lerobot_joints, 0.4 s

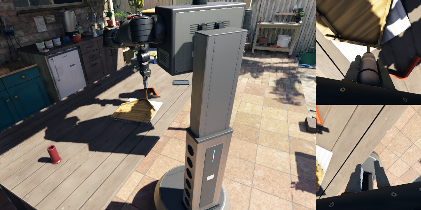R joints 87 25 -107 111 -73 -9 -5, 451 -171 237, 0 0 -100, 0 -100 0, 25. L joints 77 17 -104 87 -71 -12 71, 505 131 164, 0 -1 -100, 100 1 0, 32. Torso joints 895. Base. Camera -753 518 767, 80 -30 -51, -38 -93 -4
{"right_j1.pos": 86.9, "right_j2.pos": 24.7, "right_j3.pos": -107.3, "right_j4.pos": 111.0, "right_j5.pos": -73.5, "right_j6.pos": -9.3, "right_j7.pos": -4.7, "right_grip.pos": 23, "left_j1.pos": 76.9, "left_j2.pos": 16.7, "left_j3.pos": -104.5, "left_j4.pos": 87.2, "left_j5.pos": -70.6, "left_j6.pos": -11.7, "left_j7.pos": 70.6, "left_grip.pos": 29, "t1.pos": 895.4, "forward.pos": 0.0, "left.pos": 0.0, "turn_left.pos": 0.0}

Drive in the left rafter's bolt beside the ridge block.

{"right_j1.pos": 86.8, "right_j2.pos": 24.7, "right_j3.pos": -107.4, "right_j4.pos": 110.8, "right_j5.pos": -73.4, "right_j6.pos": -9.2, "right_j7.pos": -4.8, "right_grip.pos": 23, "left_j1.pos": 76.4, "left_j2.pos": 16.5, "left_j3.pos": -104.6, "left_j4.pos": 86.4, "left_j5.pos": -70.1, "left_j6.pos": -11.9, "left_j7.pos": 70.0, "left_grip.pos": 0, "t1.pos": 895.3, "forward.pos": 0.0, "left.pos": 0.0, "turn_left.pos": 0.0}
